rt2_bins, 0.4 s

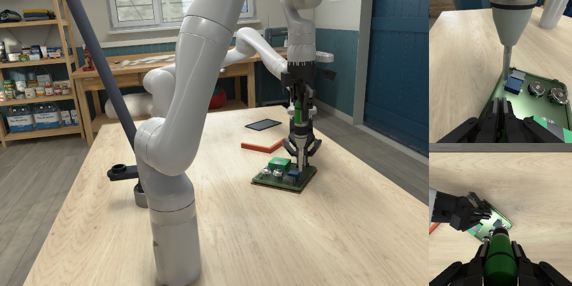R 446 -29 985, 2 0 -100, 0 -100 0, 37. L 475 28 812, -25 -72 -65, -95 32 1, 6. Camera 70 -945 1265, 12 93 -34, 99 -16 -7

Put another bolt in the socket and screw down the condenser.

0 121 136 152 144 122 127 170 133 158 156 162 168 185 229
